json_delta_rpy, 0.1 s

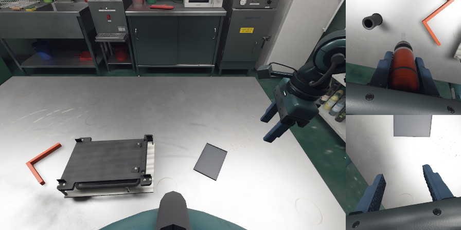R 402 -248 1053, 5 16 -99, 96 -26 0, 60. L 420 656 1068, 0 1 -100, 0 -100 -1, 34. Base. Head 0 44. Camera 112 0 1378, 72 0 -69, 0 -100 0

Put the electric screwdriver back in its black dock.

{"left": {"grip": 0.22}, "base": {"forward": 0.0, "left": 14.8, "turn_left": 0.0}}
